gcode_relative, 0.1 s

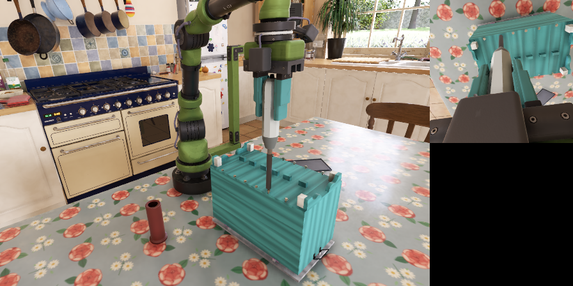R 401 -57 364, 1 0 -100, -100 -9 -1, 32. Camera 718 -415 500, -75 53 -39, 59 80 -5

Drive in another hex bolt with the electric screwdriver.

G91 G1 X0.2 Y-0.1 Z-1.5 A0.0 B0.0 C0.0 S0.5
